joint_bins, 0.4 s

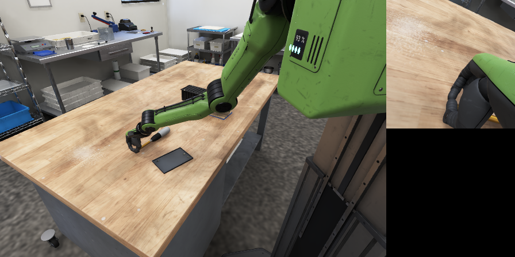R joints 9 28 57 -38 62, 487 -486 11, 14 6 -99, 55 -84 3, 0, tips 17 39 106, 19 51 108, 7 45 64, -10 43 57. Torso joints 827. Base. Camera 338 291 606, -13 -83 -54, -99 16 0

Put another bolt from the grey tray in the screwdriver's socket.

132 126 116 137 125 0 128 128 128 128 128 128 128 128 128 128 128 128 128 128 128 128
